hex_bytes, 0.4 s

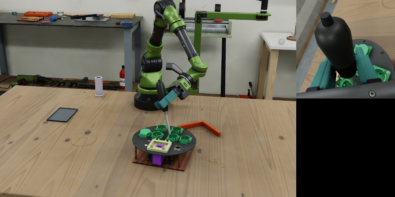R 52 527 1305, -70 49 -52, -32 44 84, 36. Camera 1466, 0 36 93, 100 -1 0

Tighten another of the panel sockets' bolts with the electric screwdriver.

89A7F08077D58067B4FF9
